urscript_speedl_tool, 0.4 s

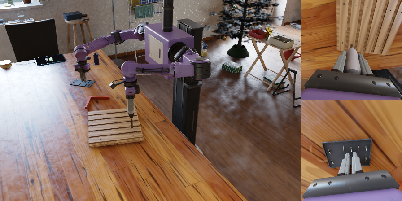R -477 957 1866, 0 100 0, 99 0 -17, 10. L -106 809 1281, -1 100 0, -11 0 99, 37. Base. Camera 987, 0 52 86, 100 0 0

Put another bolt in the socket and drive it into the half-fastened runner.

speedl(in_tool([0.000, 0.000, 0.000, 0.00, 0.00, 0.00]), a=5) # right
rq_move(229) # right
speedl(in_tool([0.001, -0.001, 0.004, 0.00, 0.00, 0.00]), a=5) # left
rq_move(181) # left
set_base([0.000, 0.000, 0.000])
